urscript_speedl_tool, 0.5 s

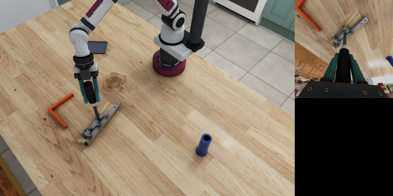R -211 753 557, 6 91 -40, 99 0 14, 33. Camera 940, 0 80 60, 100 0 0

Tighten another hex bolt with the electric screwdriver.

speedl(in_tool([0.004, 0.000, 0.009, 0.00, 0.00, 0.00]), a=5)
rq_move(192)
